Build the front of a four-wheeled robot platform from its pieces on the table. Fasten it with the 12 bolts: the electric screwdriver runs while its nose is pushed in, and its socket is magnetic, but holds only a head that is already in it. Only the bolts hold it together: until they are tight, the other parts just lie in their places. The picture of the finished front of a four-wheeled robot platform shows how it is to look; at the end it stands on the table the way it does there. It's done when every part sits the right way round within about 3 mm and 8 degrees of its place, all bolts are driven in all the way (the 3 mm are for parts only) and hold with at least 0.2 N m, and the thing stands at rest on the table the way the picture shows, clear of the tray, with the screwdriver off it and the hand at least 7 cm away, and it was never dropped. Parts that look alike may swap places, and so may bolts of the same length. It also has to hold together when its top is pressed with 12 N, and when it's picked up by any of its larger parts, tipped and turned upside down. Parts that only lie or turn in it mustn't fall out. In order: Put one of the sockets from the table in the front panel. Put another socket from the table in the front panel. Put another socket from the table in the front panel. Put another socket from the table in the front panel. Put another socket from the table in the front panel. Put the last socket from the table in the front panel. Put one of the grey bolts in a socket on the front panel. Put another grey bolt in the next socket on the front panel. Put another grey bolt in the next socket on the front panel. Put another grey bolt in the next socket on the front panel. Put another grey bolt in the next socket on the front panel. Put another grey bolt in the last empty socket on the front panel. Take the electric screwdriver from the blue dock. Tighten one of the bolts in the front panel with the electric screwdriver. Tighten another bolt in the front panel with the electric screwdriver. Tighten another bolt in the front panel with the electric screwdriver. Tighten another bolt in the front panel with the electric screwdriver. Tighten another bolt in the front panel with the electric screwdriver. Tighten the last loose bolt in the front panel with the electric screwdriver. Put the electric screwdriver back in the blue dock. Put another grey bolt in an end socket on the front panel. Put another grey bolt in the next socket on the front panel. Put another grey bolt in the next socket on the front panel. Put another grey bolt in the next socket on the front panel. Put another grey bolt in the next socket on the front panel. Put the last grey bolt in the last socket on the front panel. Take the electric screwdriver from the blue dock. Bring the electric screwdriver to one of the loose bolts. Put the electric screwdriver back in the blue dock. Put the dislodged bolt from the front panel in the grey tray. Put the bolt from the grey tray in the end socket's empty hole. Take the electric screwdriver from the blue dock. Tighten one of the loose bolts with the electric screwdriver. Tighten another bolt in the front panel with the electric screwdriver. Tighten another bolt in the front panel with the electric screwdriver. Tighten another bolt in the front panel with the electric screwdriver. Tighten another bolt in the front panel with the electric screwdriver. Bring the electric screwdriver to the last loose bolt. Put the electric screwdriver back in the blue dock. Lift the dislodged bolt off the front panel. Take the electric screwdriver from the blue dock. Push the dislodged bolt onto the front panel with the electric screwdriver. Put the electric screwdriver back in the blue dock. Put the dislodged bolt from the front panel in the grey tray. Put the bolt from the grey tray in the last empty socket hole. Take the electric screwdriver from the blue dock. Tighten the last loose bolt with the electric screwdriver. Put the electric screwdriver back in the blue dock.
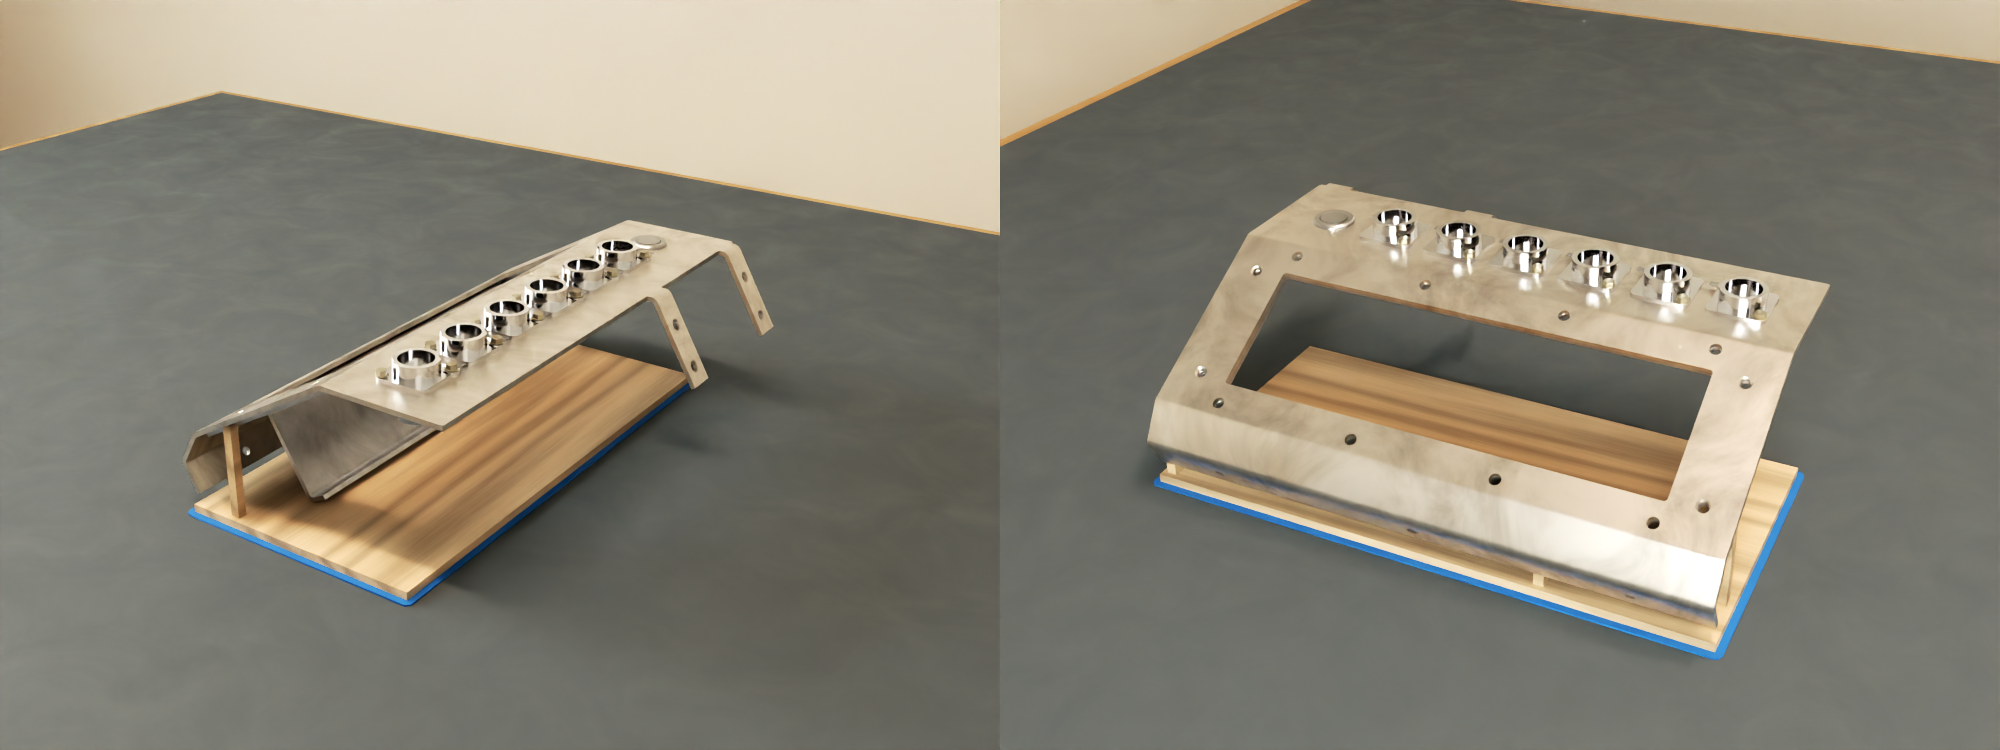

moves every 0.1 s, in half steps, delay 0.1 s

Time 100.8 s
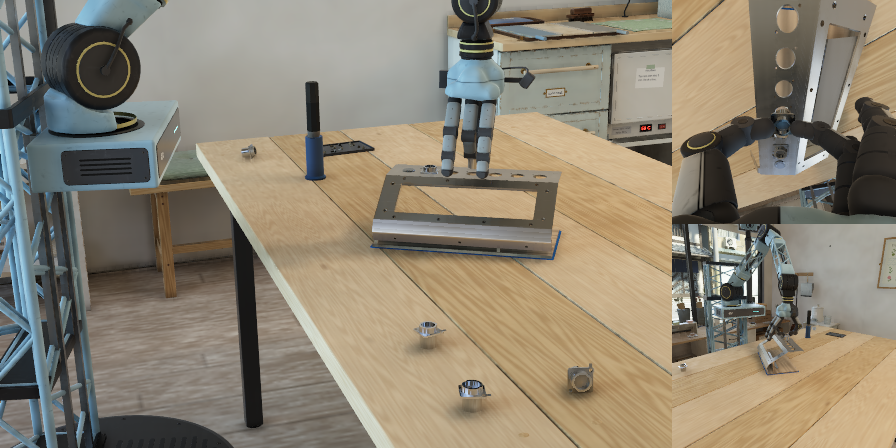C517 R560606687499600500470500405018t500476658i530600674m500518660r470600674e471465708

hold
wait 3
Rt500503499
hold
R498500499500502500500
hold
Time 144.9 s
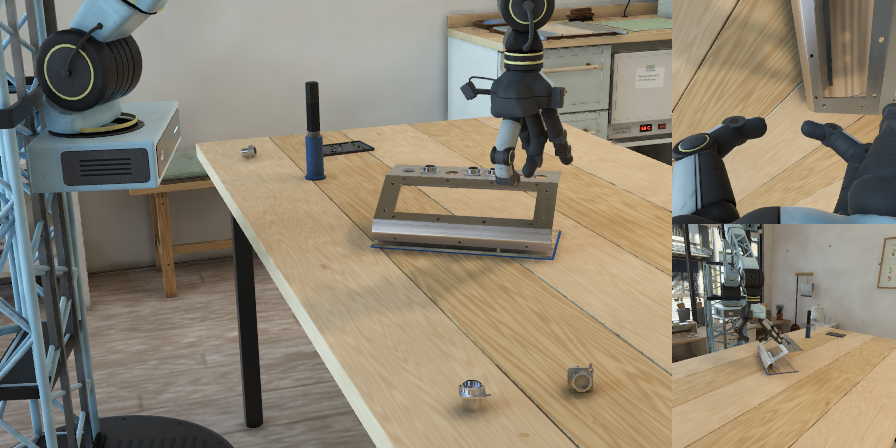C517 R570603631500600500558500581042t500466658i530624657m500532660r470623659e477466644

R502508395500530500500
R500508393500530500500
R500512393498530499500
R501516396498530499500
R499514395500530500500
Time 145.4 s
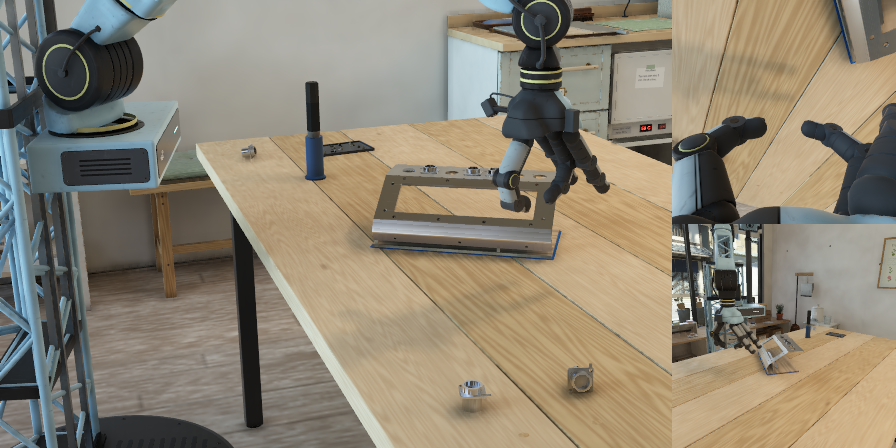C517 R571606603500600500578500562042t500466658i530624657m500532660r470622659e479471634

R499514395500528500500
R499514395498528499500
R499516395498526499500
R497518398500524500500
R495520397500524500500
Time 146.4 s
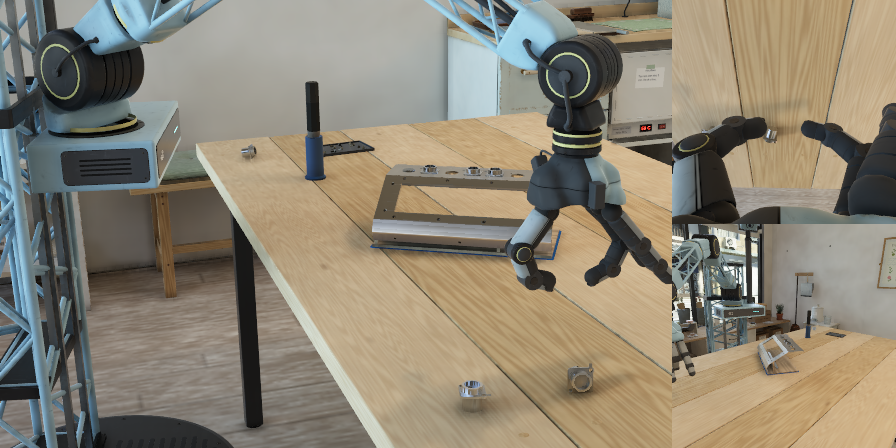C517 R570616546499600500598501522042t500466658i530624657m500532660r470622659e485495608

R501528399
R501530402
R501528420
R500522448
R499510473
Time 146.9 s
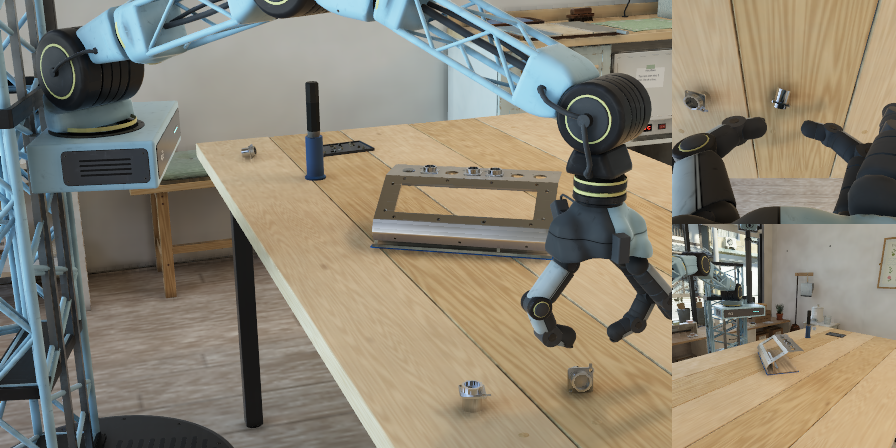C517 R571624522499600500598501520042t500466658i530624657m500532660r470622659e487517594

R501502490
hold
hold
hold
hold
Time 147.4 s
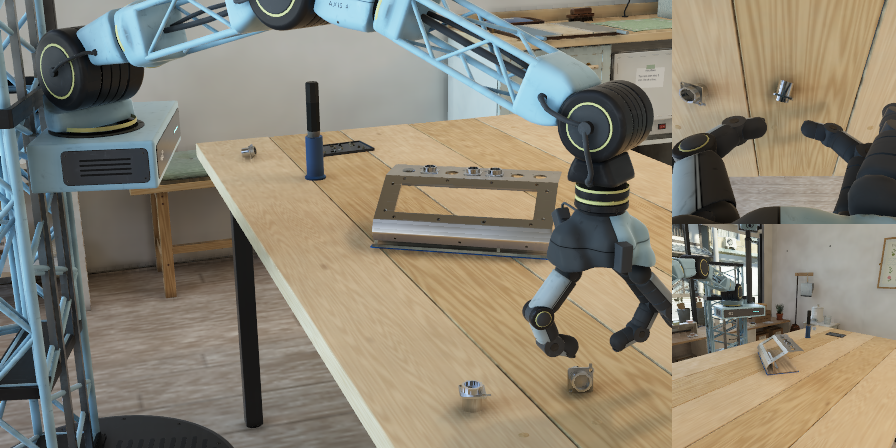C517 R571625520500600500598500520042t500466658i530624657m500532660r470622659e487521592

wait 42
R500502503503502500500t500502500m500498500r500502498
R498508512512508502500t500503499i500498501m500497499r500501499
R496518520524516499500i500494505m500496499r500498502
R494530529539526496500t500501500i500499501m500499500r500501499
R491536529548530496500i500503498r500504496
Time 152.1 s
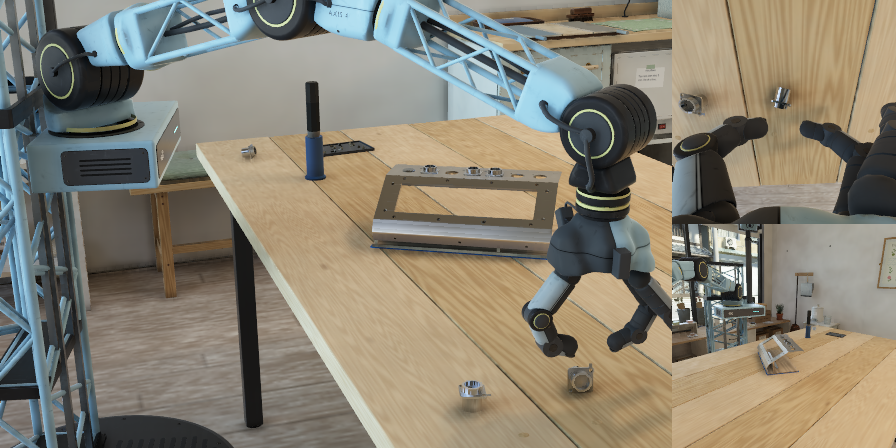C517 R571627522500600508599499514038t500468657i530622659m500529660r470621660e486525589

R492542525537522497500
R493540518521512497500
R497532510r500503497
R497528503
R500520500
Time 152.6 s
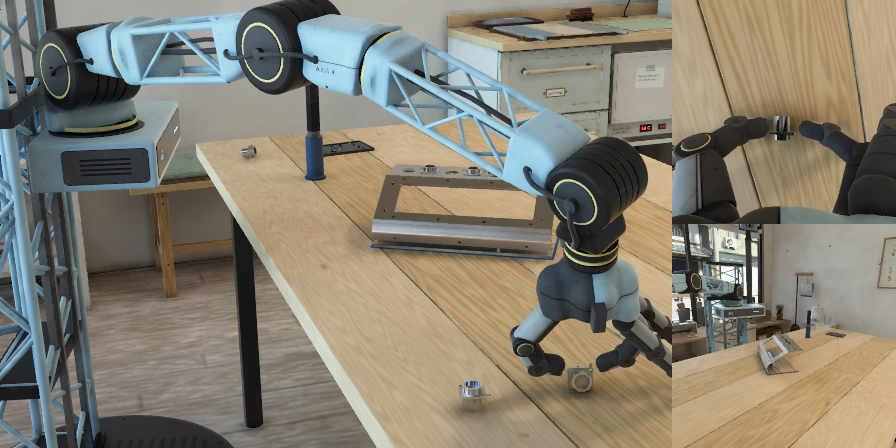C517 R569636529506594533600495497037t500469658i530625657m500529660r470621661e483540581

R500510500r500503497
hold
Rr500503497
Rr500503497
Rr500503497
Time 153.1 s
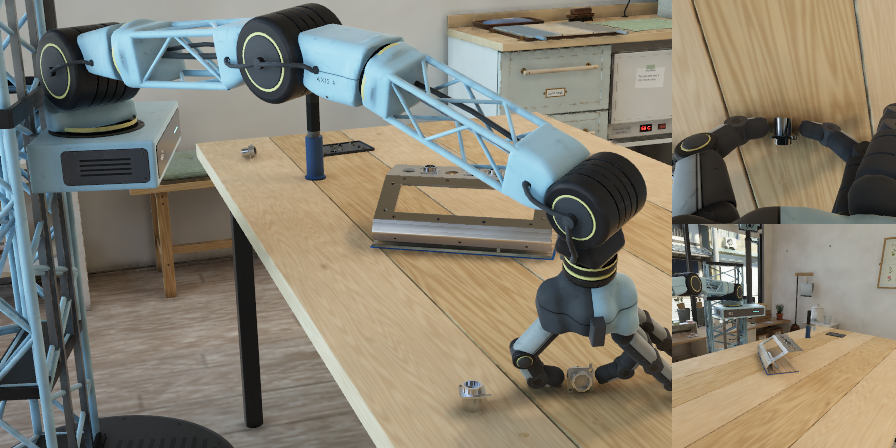C517 R569639529506594533600495497037t500469658i530625657m500529660r470618663e483542581

Rr500503497
Rr500505496
Rr500506495
Rr500506494
R500502500r500505495
hold
R502502501r500505496
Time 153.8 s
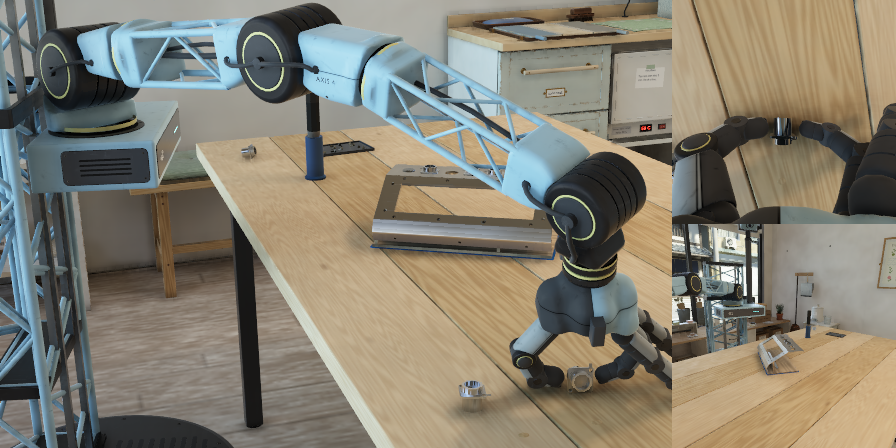C517 R569639529506594533600495497037t500469658i530625657m500529660r470621660e483542581

hold
R500502500
R500504500r500501499
R500504500
R500500500
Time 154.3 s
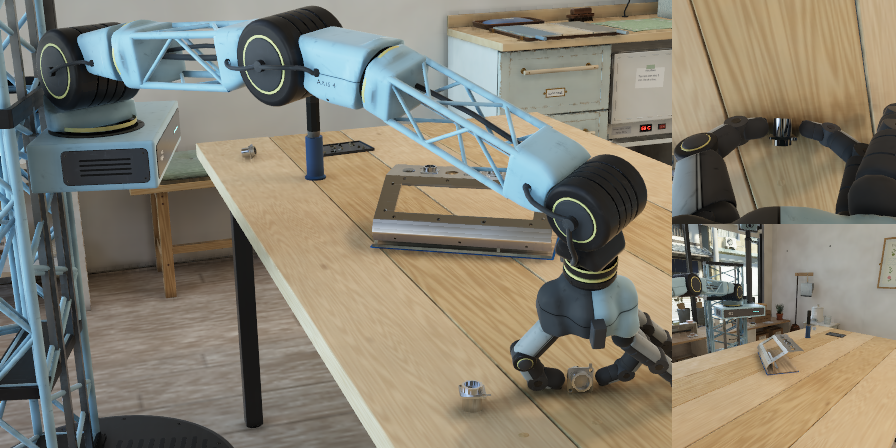C517 R569640529506594533600495497037t500469658i530625657m500529660r470625657e483543581

hold
hold
hold
hold
Rt500499501
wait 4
R500500500
R500500500501500498500t500500501m500499500
Rt500504500m500496500
Rt500505500m500495500
Rm500495500
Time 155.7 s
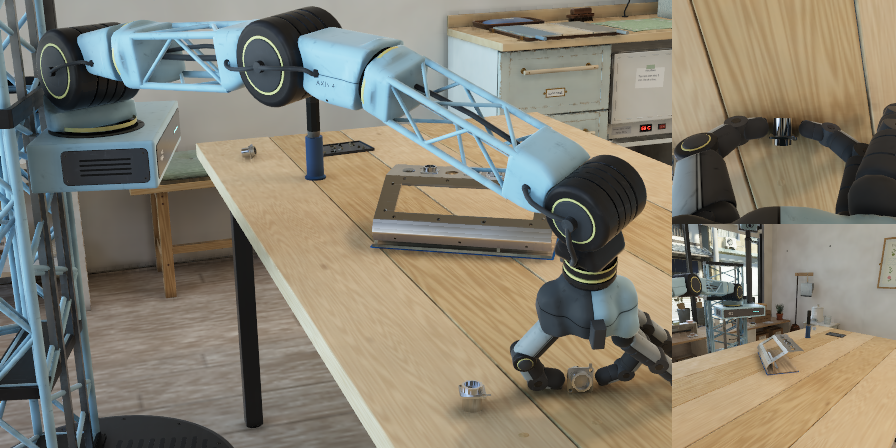C517 R569640528506594534600494497036t500469658i530625657m500528660r470625657e483543581

Rt500504500m500495500
Rm500495500
Rt500503500m500495500
Rt500503500m500495500
Rt500501500m500495500
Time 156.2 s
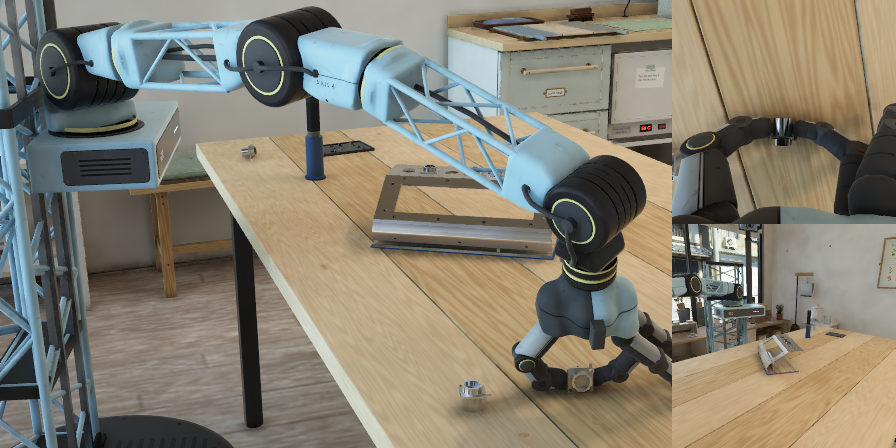C517 R569640528506594534600494497023t500474658i530625657m500521660r470625657e483543581

Rm500499500
Rt500501498i500497502m500497498r500497503
Ri500494505r500494505
Rt500503499i500493506m500496498r500493506
Ri500492506r500494505
Ri500492506m500497499r500493506
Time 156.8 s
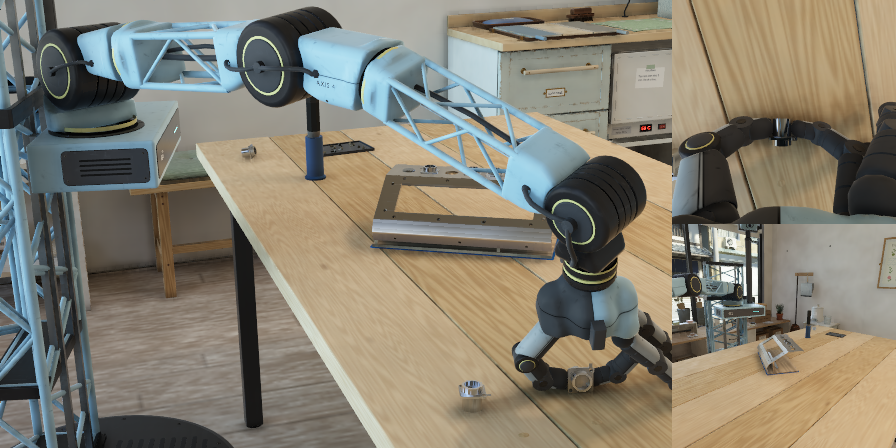C517 R569640529506594534600494497020t500475657i530620661m500518660r470621660e483543581

Ri500493505
Ri500493504r500495504
Ri500495503r500496503
R499500502
hold
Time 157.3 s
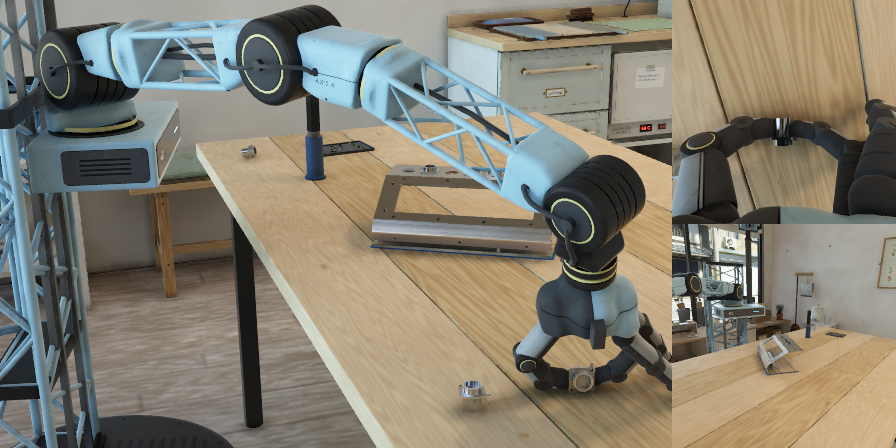C517 R570640528507594534600494497020t500475658i530609669m500519660r470619662e483543581

R499498502r500495504
R500496500
R500492500
R500488500r500498502
R502484501492502501500
R500484503480504502500
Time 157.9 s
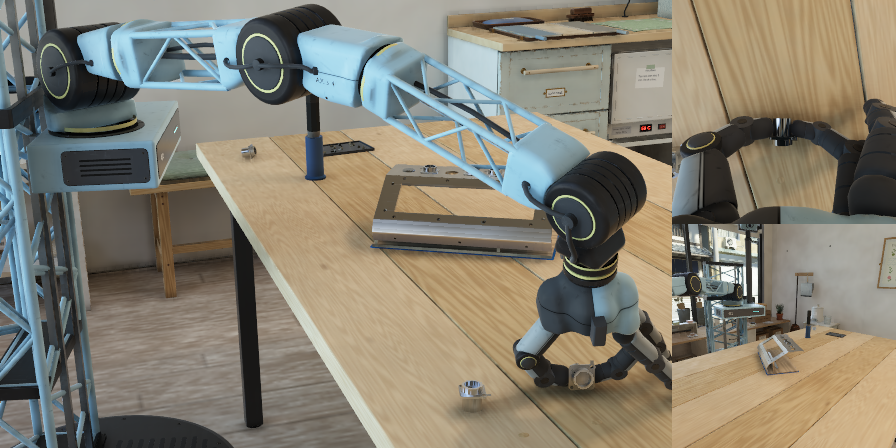C517 R569638528507594534600494497020t500475658i530608669m500519660r470615665e483542581

R499482504473506501500
R500486503467508501500
R499488502459512502500m500496498
R499486504452514501500
R497486503446514502500e525412586
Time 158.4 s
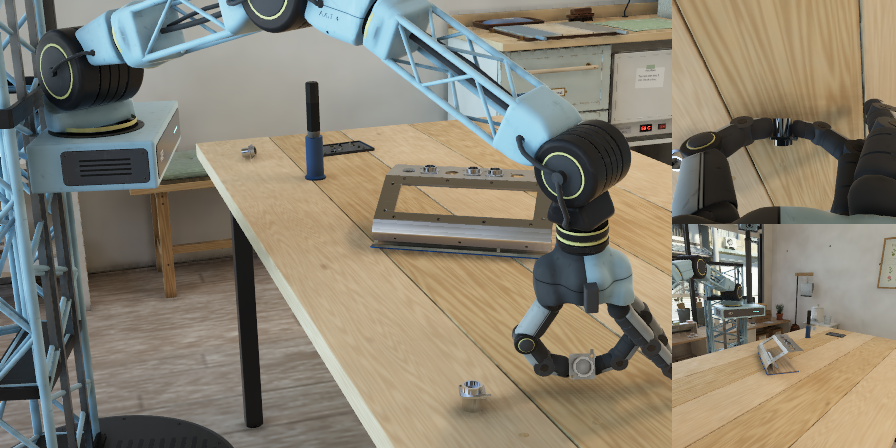C517 R570636528507599508599494492020t500475658i530608669m500519660r470613667e485518591

R499490502444514505500e532434589
R500494500444514505500e547460602
R503496503445514506500e559488610
R502502501447514508500e565516612
R501508498447514508500e570538613
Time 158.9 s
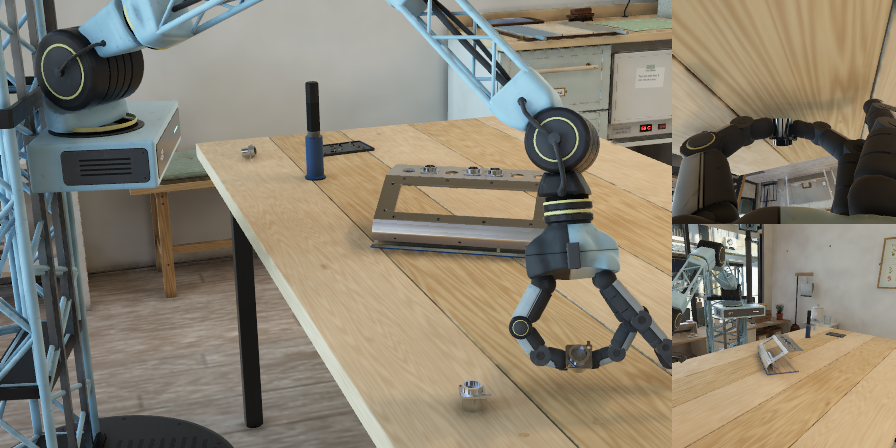C517 R569634527502592461598490482020t500475658i530608669m500518660r470613667e495504615

R503514500448512509500e572560610
R504512501460510508500e557562587
R504512501478504505500
R498508499
R498504499
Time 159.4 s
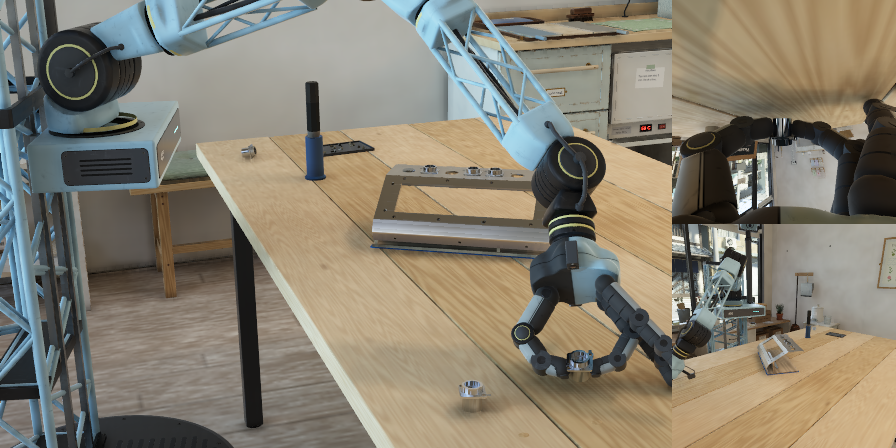C517 R569636526493572431596488477020t500475658i530608669m500518660r470613667e508515637

hold
hold
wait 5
Rt500501500i500501500m500497499
R499502502i500502499r500503497
R499504502i500503498r500504497
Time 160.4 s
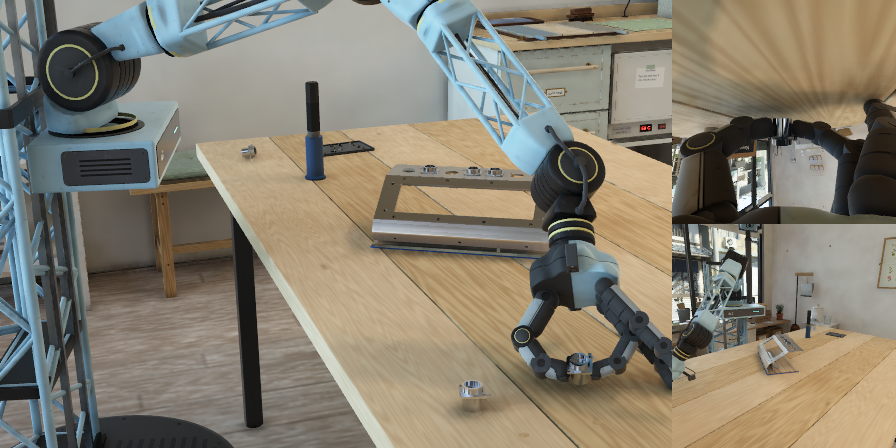C517 R569637526493571430597488477020t500475658i530609669m500518660r470613667e509516638

Ri500503498
R502504501i500503498r500505496
R502504501i500503498
R500504500r500502498
R500500500i500502498m500498499r500503497
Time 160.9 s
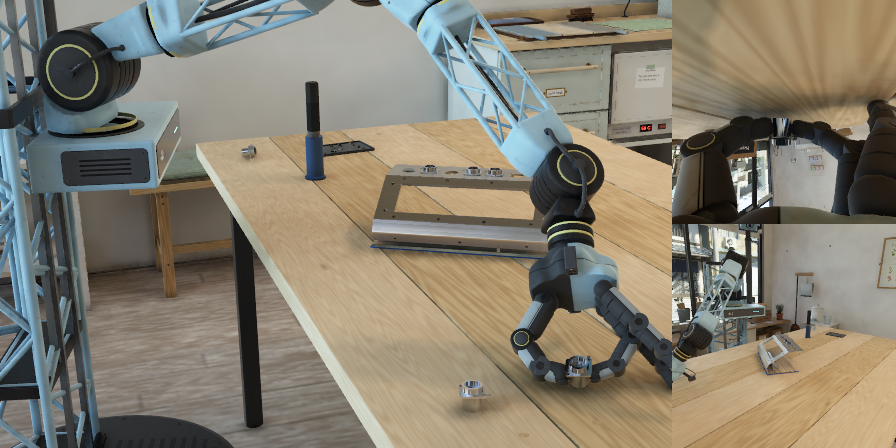C517 R569638526493571430597487477020t500475658i530612667m500518660r470615665e509516638

hold
R502498501i500502499
hold
hold
hold
Rr500506495
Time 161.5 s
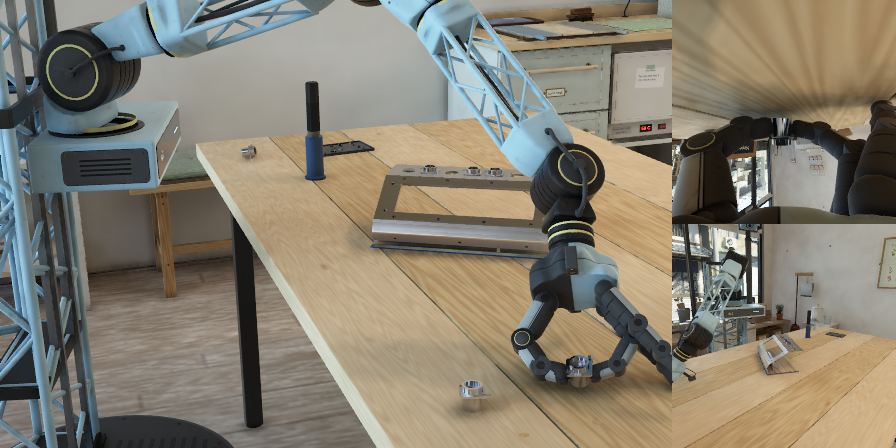C517 R569638526493571430597488477020t500475658i530615665m500518660r470614666e509516638

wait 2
Rr500505496
Rt500501500m500499500r500502499
Rt500499500m500501500r500499500
Rr500499501
Rt500499500m500501500
Rt500498500m500501500r500497502
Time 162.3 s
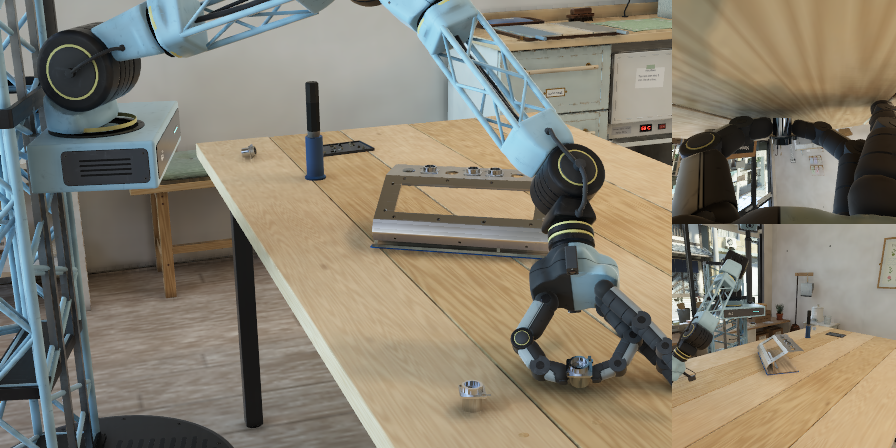C517 R569638526493571430597488477022t500474659i530615665m500520660r470614666e509516638

Rt500499500r500499500
Rt500496500m500504500
Rt500496499m500504499
Rt500496499m500504499
Rt500498500m500501500r500506496
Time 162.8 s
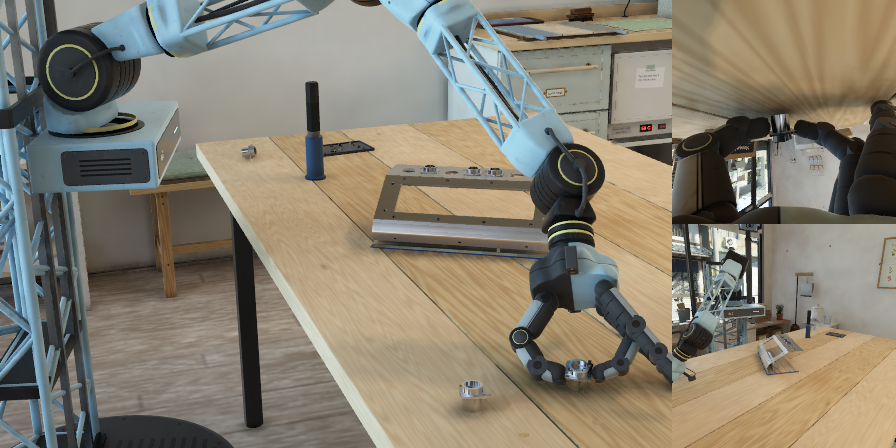C517 R569638526493571430597488477030t500470658i530615665m500523660r470608670e509516638

hold
Ri500501500m500501500r500506496
Rt500497500i500505496m500505500r500508493
R497498500t500493500i500507494m500508500r500507494
Ri500507494r500505496
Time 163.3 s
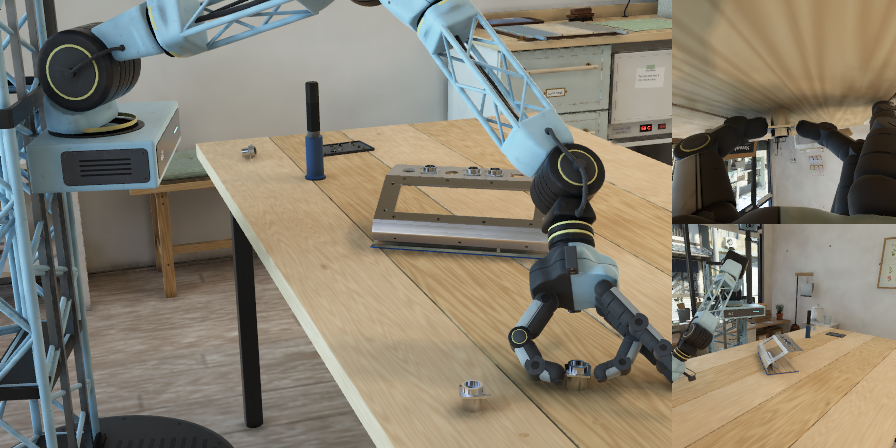C517 R569638526493571430597488477036t500468658i530617663m500527660r470614666e509516638

R500496500t500497500i500505495r500506495
R500486500t500501500i500503497r500505496
R500472500i500502498r500505496
R499462502r500505496
R499462502t500501500r500505496
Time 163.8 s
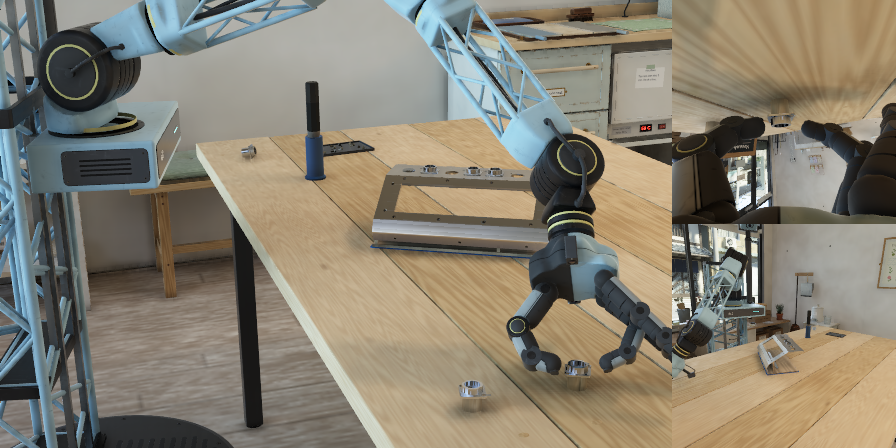C517 R569633526493571430597488477044t500465658i530624657m500532660r470618663e508514638

R500474500r500505495
R500490500r500504496
Rr500504496
hold
R500498500
hold
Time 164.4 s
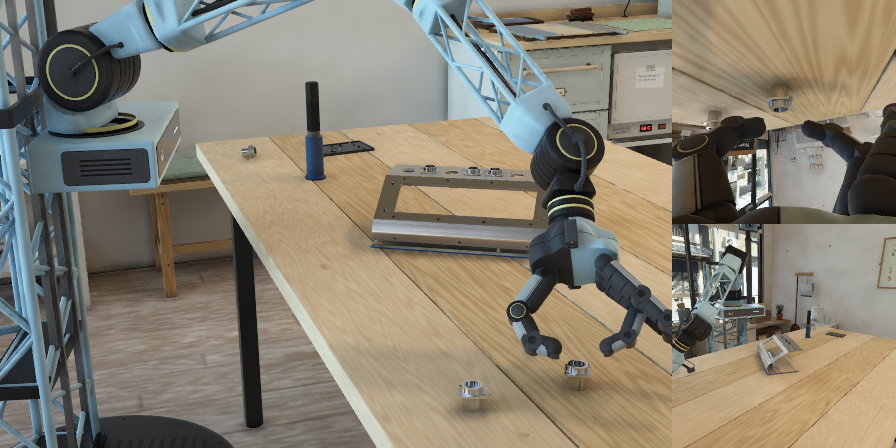C517 R569629526493571430597488477044t500465658i530624657m500532660r470621661e507510638

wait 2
Rt500501500m500499500
R501494498504510498500
R501488498510522498500
R501484498519540495500
R500486497528556492500r500505496
R498488496532566487500
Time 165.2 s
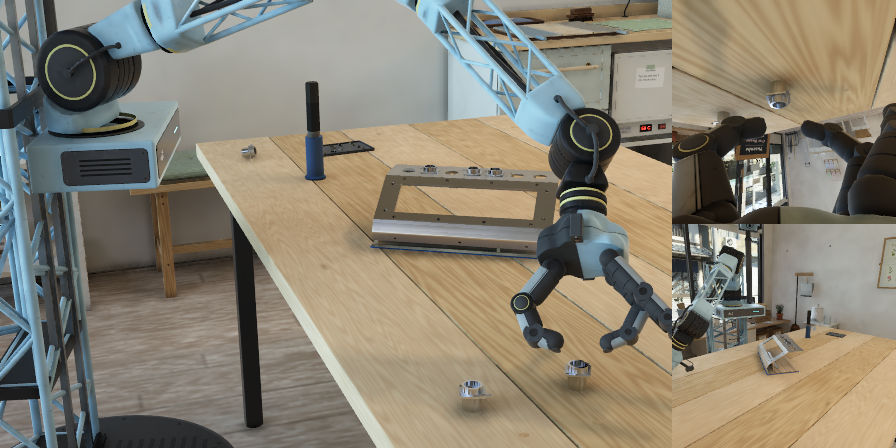C517 R569627526483576437591488461042t500466658i530624657m500531660r470621660e505511632

R497488495533570483500
R495488496532572477500r500501499
R493490496529574472500
R488494498524574468500
R486496501521574465500
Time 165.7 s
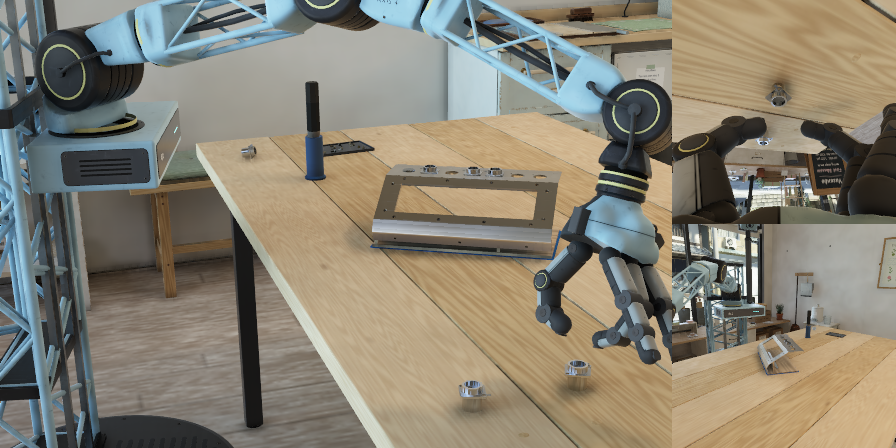C517 R568624527471593477547493412042t500466658i530624657m500531660r470625657e500524609

R486496504515574463500
R485498506510570464500
R485500508504558470500
R485506508503538481500
R489508507501518490500
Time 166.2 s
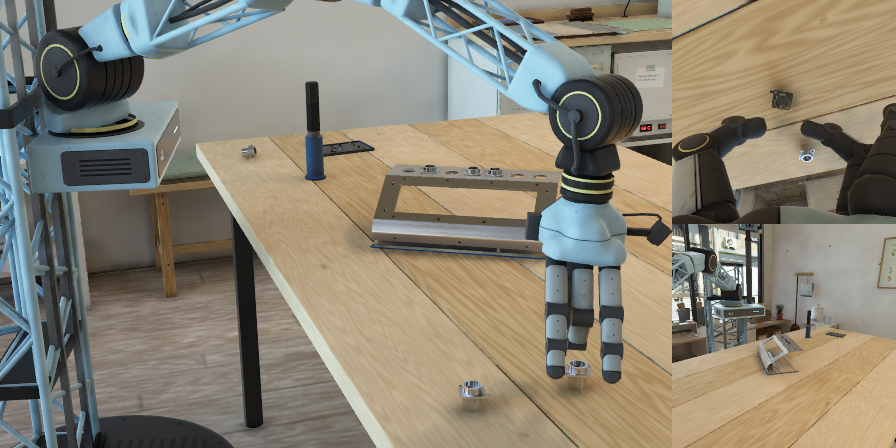C517 R565624529495600500484499401042t500466658i530624657m500531660r470625657e490511602

R495504503501506496500
R499500502
hold
hold
hold
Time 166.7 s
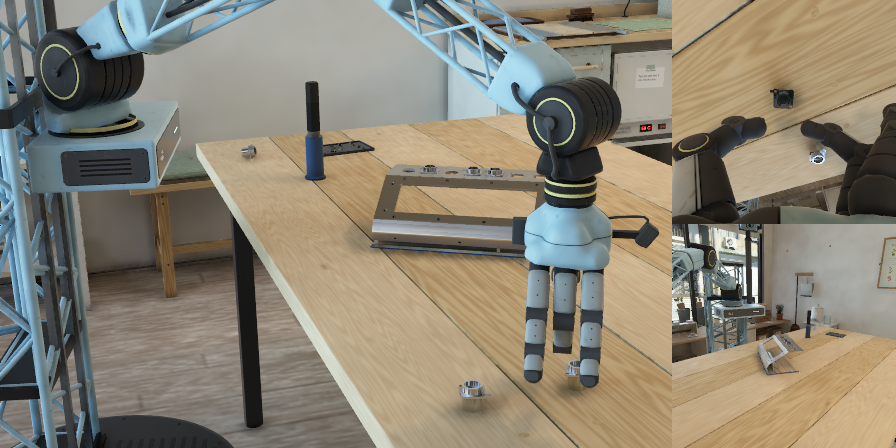C517 R564625529499600501475501403042t500466658i530624657m500531660r470625657e488507602

hold
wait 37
R500500500500498500500
R503502500500484500500
R506504499500466500500
R506508499500446500500
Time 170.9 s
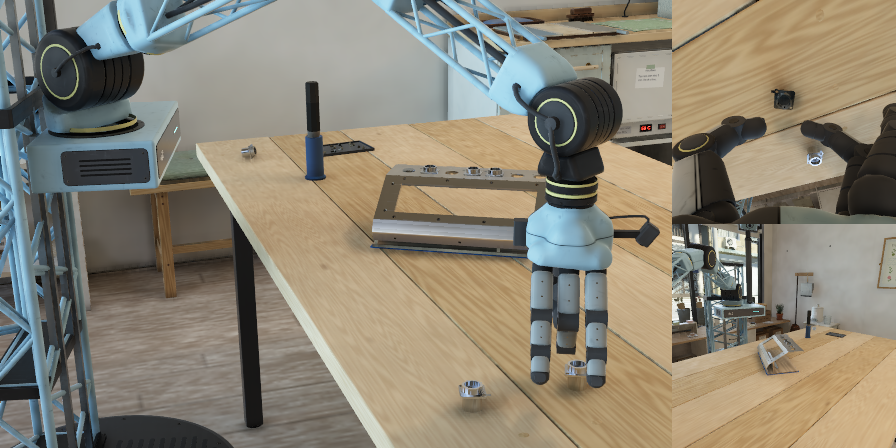C517 R564625529499600501484501401042t500466658i530624657m500531660r470625657e488508601

R504510498500430500500
R506510499500422500500
R508508499500422500500
R507508498500422500500
R504510498500422500500e484508476
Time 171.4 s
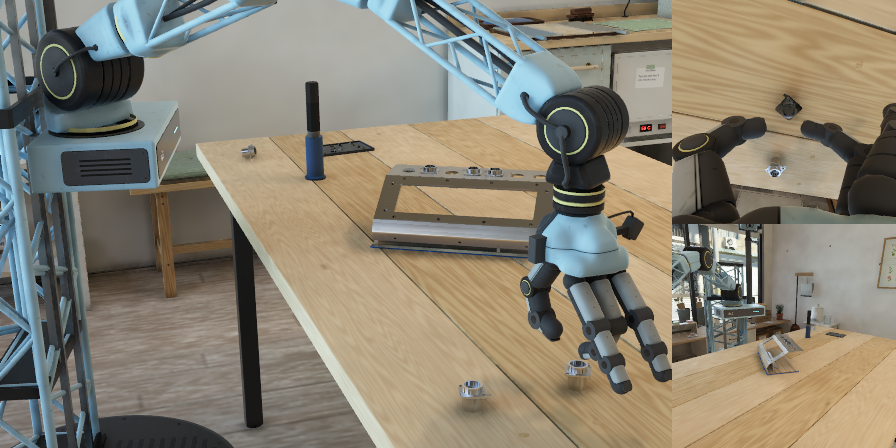C517 R566628529499600500549501413042t500466658i530624657m500531660r470625657e486510597

R504512501501422498500
R506510499501424498500
R508514499500430500500
R508518499500440500500
R508522499500464500500
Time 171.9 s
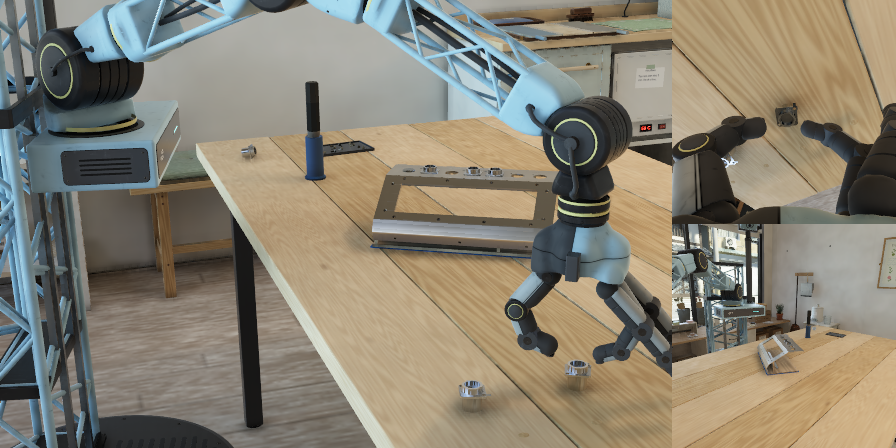C517 R568631529499600500594501466042t500466658i530624657m500531660r470625657e483514591

R506526499
R504524501
R501514498
hold
hold
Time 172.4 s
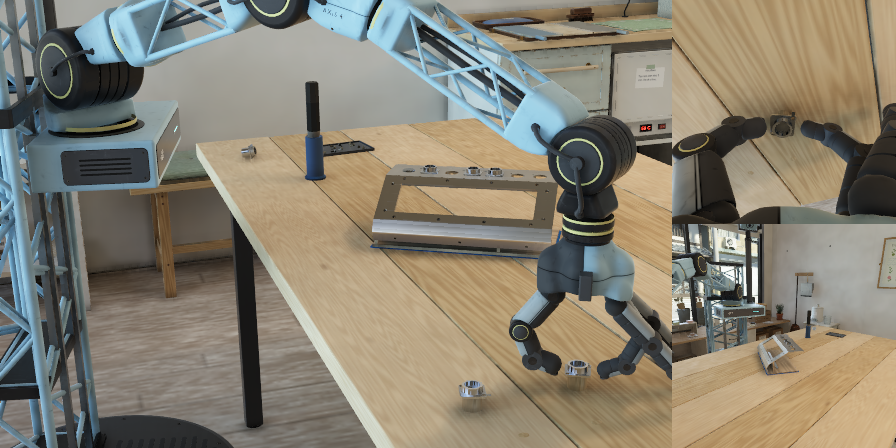C517 R569637528499600500597501476042t500466658i530624657m500531660r470625657e484519590

R500500503
hold
R500500500
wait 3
Rt500503500m500498500
Rt500506500m500495500
Rm500495500
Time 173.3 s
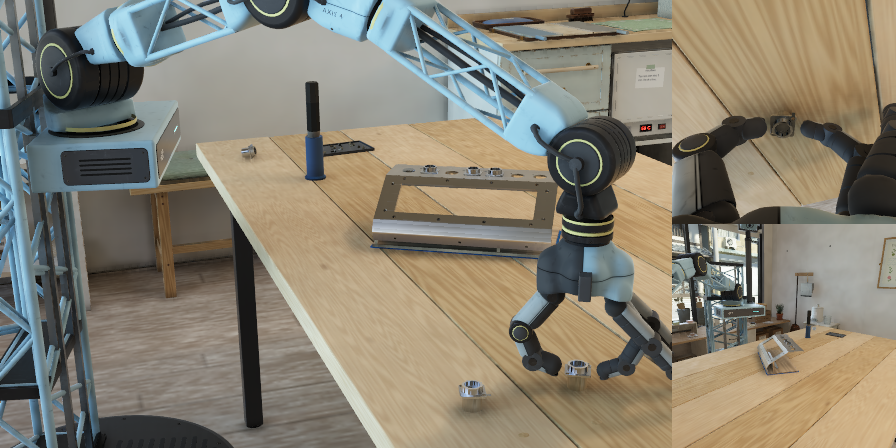C517 R569637528499600500597501475040t500467658i530624657m500530660r470625657e484519590

Rt500505500m500495500
Rm500495500
Rt500503500m500495500
Rt500498500m500495500
Rm500495500
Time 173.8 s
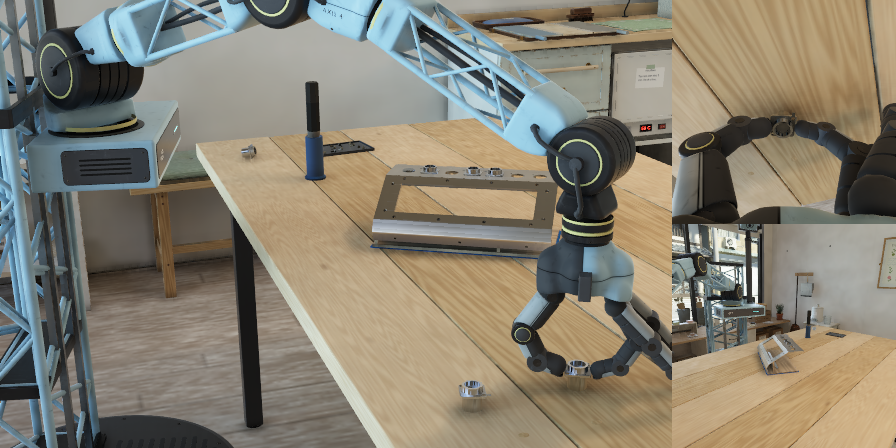C517 R569637528499600500597501475027t500472658i530624657m500523660r470625657e484519590

Rt500500499i500499501m500498499r500499501
Rt500503498i500495504m500496497r500495505
Ri500493506r500493506
Rt500505499i500492506m500495498r500491507
Rt500504499i500492506r500492506
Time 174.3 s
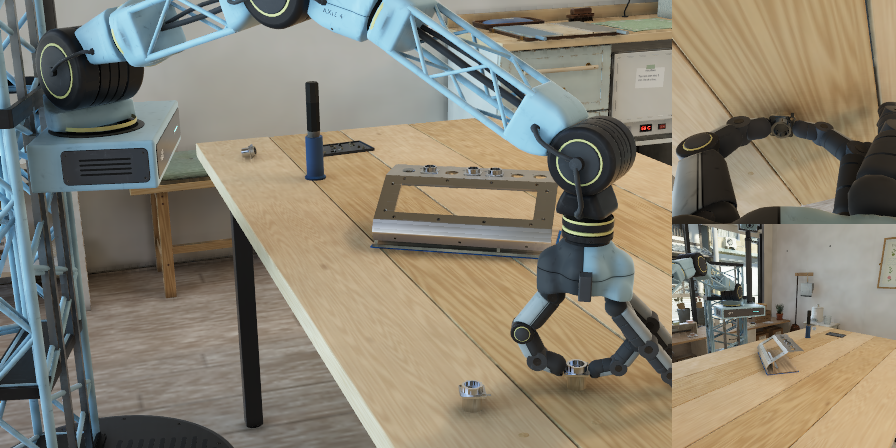C517 R569637528499600500597501475026t500472657i530619661m500521659r470618663e484519590

Ri500492506r500496503
Ri500492505
Ri500492505r500502499
Ri500492505
hold
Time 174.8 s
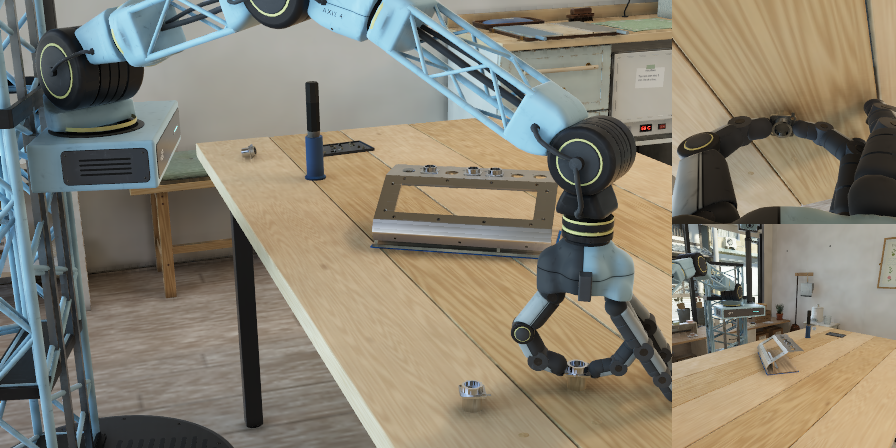C517 R569637528499600500597501475025t500473658i530608669m500521660r470610669e484519590

Ri500494503
Ri500495503
R500498503
R501480508
R502460520
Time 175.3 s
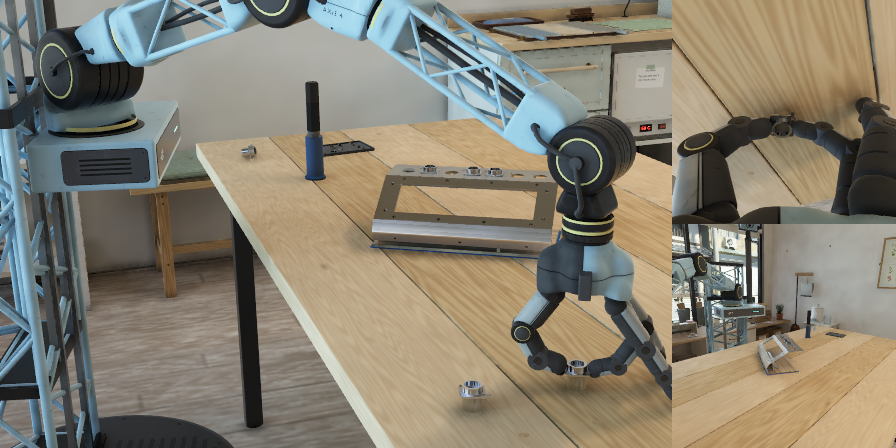C517 R569636529499600500597501475024t500473657i530600674m500521660r470611668e484518590

R508444543498496499500t500503499m500496498
R513440568500492500500m500496499
R515444585500486500500
R512452591500480500500t500504499
R511458593502472501500m500495498
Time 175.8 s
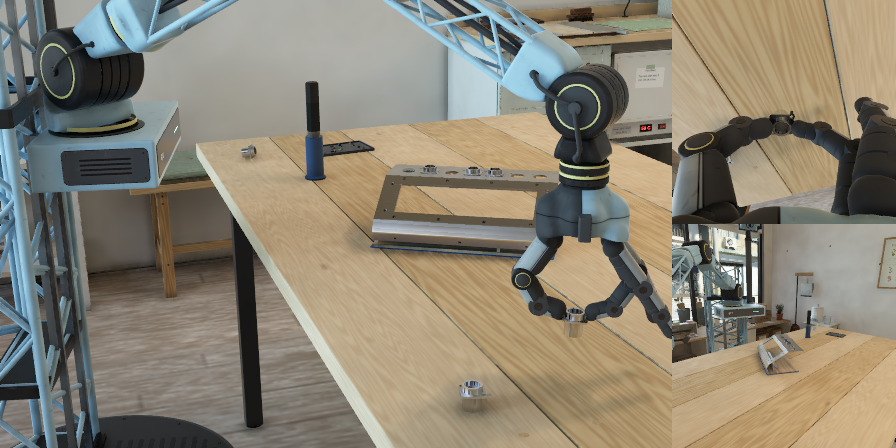C517 R571623545500600499599500483022t500474658i530600674m500519660r470611668e483503598

R511462593502468501500
R510464594502466501500
R509462596502464501500
R510468597500462500500t500504499
R512474598500460500500
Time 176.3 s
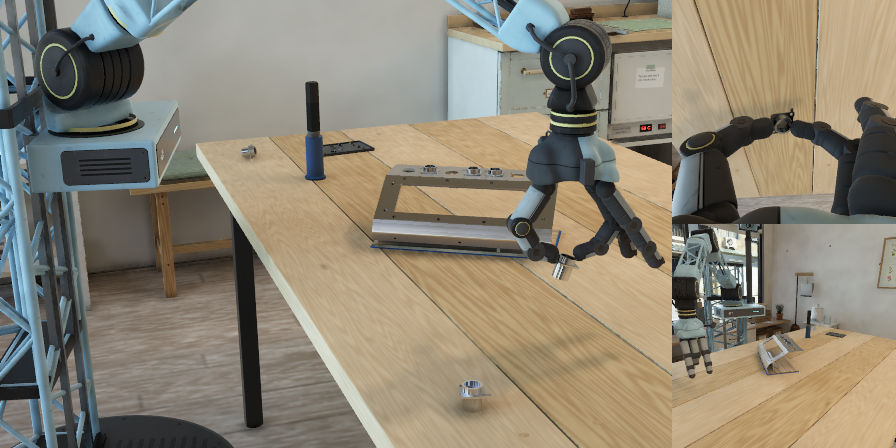C517 R574612570500600499599500515020t500475658i530600674m500518660r470611668e481488609

R512476598502460501500m500495498e494472529
R513476600502458501500
R513480600502458501500
R515482601500458500500
R514484598500458500500
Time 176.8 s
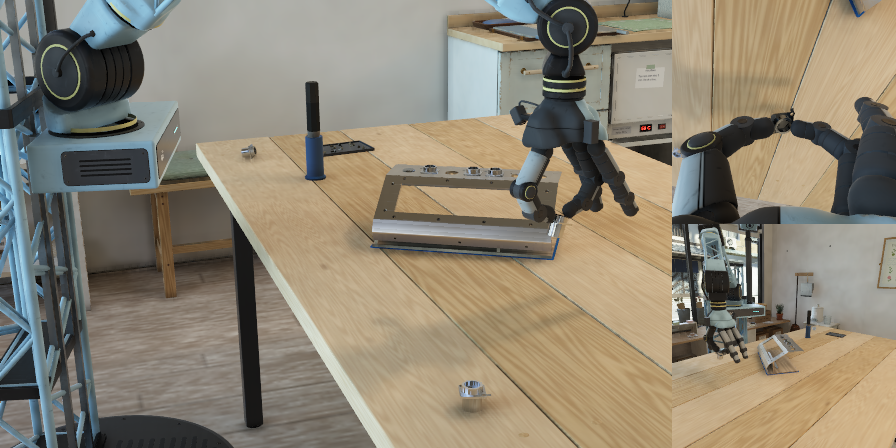C517 R577607597500600499586501552020t500475658i530600674m500519660r470611668e479480618

R514482595502458501500
R514482595502458501500
R516482597500460500500
R514482598500462500500e506494524
R515484601502466501500
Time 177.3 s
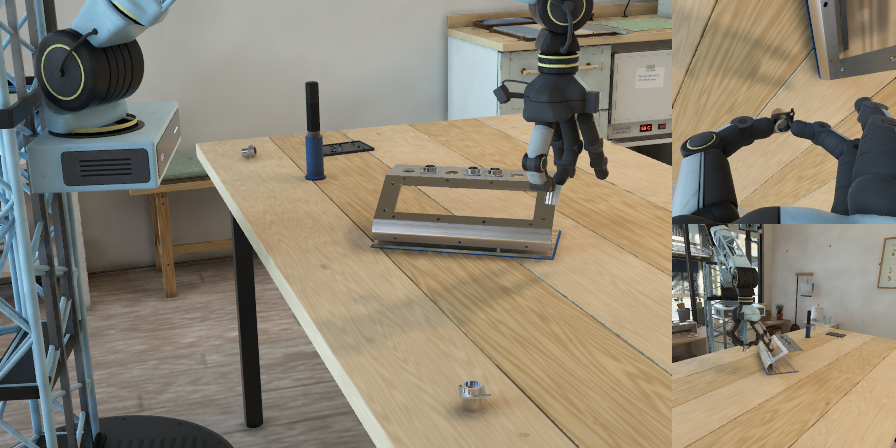C517 R581602623500600499559501580020t500475658i530600674m500519660r470611668e480476626

R512490601502468501500
R514492605500470500500
R514494605500474500500
R515496604500478500500
R515500601500488500500
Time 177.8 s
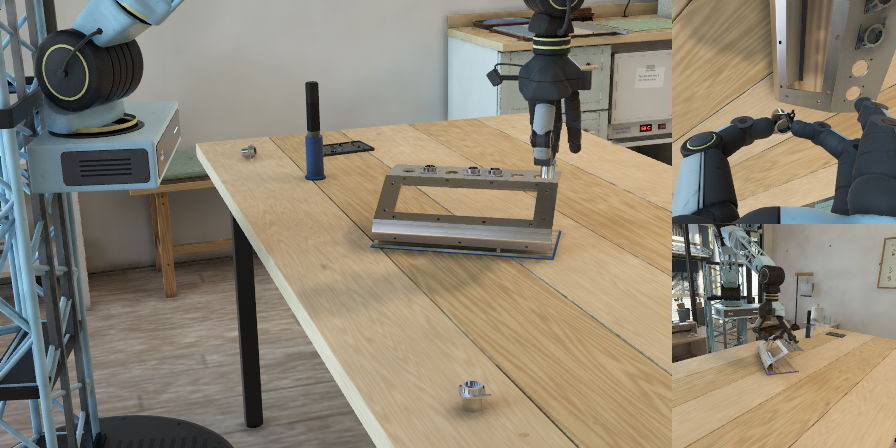C517 R585600651500600499535501594019t500476658i530600674m500518660r470611668e484475635

R512502598501496498500
R513512594
R512518586
R508524559
R501524530
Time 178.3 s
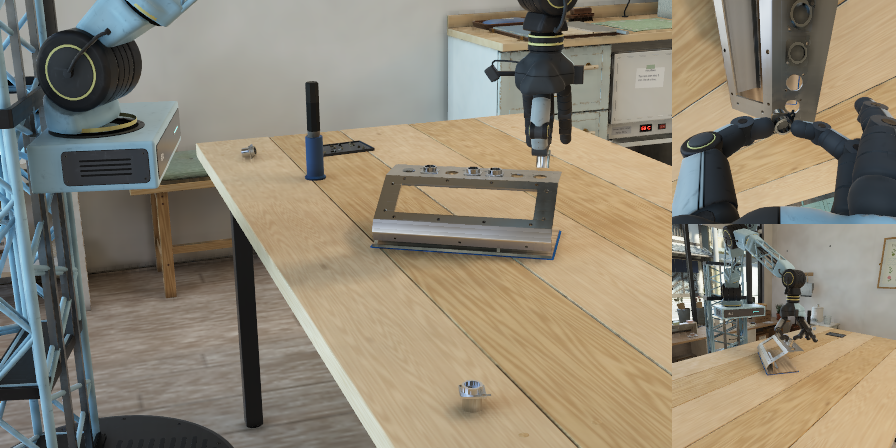C517 R588603676500600499531501595019t500476658i530600674m500518660r470611668e489478647

R501514508r500499500
hold
Rr500498501
R498500499r500495503
Rr500494504
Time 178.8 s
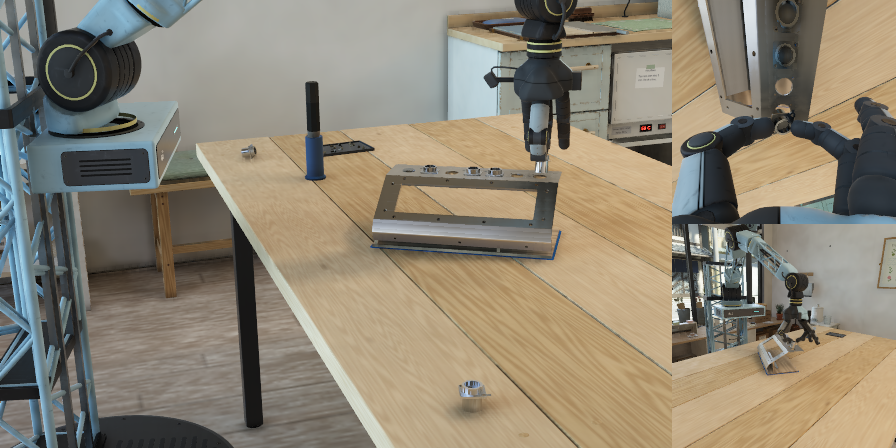C517 R588606678500600499531500595019t500476658i530600674m500518660r470609669e491479649

hold
Rr500497502
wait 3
Rr500500499
hold
Rr500499500
Rr500497501
